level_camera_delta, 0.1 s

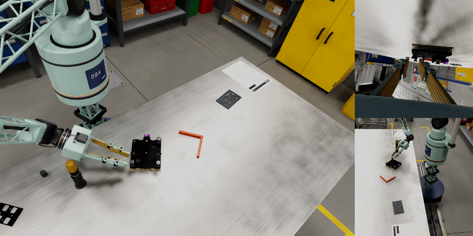R -155 930 529, 92 37 -9, 10 0 99, 36. Base. Camera 1011, 7 76 64, 100 -9 0

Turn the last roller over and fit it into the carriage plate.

R500495500 B500500500
